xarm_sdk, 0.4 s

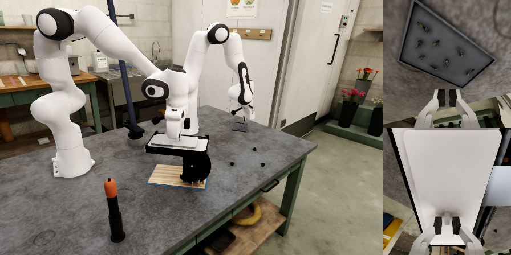R 440 -21 220, 0 0 -100, -65 76 0, 16. L 261 715 56, 3 6 -100, -89 46 0, 7. Camera 1133 -550 649, -69 60 -41, 65 76 2
right.set_servo_cartesian([439.8, -21.3, 219.8, 179.9, -0.2, -139.5])
right.set_gripper_position(169)
left.set_servo_cartesian([261.5, 714.9, 55.7, -180.0, 3.9, -117.5])
left.set_gripper_position(71)

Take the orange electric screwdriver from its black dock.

right.set_servo_cartesian([451.8, -38.5, 256.6, 179.9, -0.2, -139.6])
right.set_gripper_position(594)
left.set_servo_cartesian([261.4, 714.8, 55.8, -180.0, 3.9, -117.5])
left.set_gripper_position(89)
